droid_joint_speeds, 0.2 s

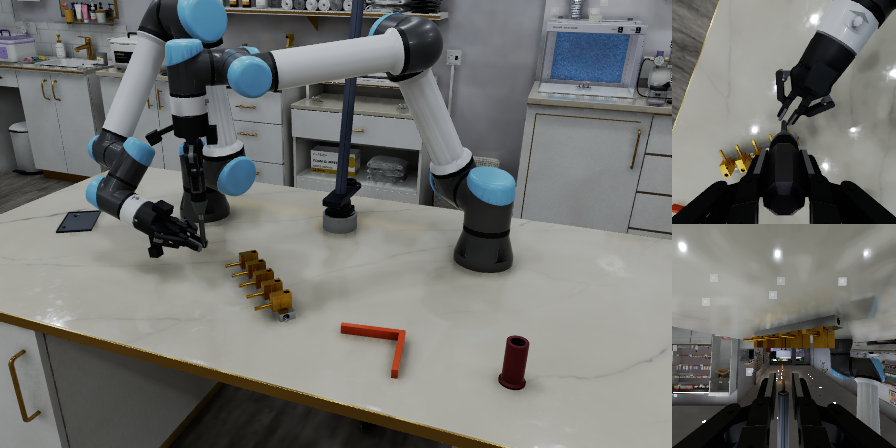R joints -24 9 140 97 30 35, 420 -206 97, 0 95 -31, -100 0 0, 17. L joints 48 28 67 96 90 -13, 422 -184 256, -1 0 -100, -87 -49 0, 34. Camera 1453 545 674, -86 -33 -39, -36 93 1

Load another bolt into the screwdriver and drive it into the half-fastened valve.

[-0.02, -0.01, -0.01, -0.04, 0.02, -0.03, 0.80, 0.00, 0.00, 0.00, 0.00, 0.00, 0.00, 1.00]
